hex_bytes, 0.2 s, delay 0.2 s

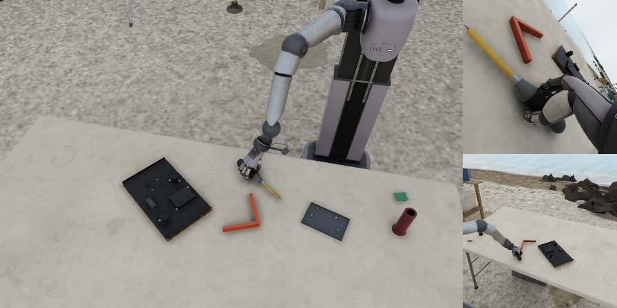R 67 1109 859, 0 100 0, -77 0 -64, 41, tips 13 13 104, 17 71 106, 4 62 106, -10 63 102. Base. Camera 1125, -1 76 65, 100 1 0

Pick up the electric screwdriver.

800800800800800800D8782994D76480072B7D88007947E28007D77F4800800800
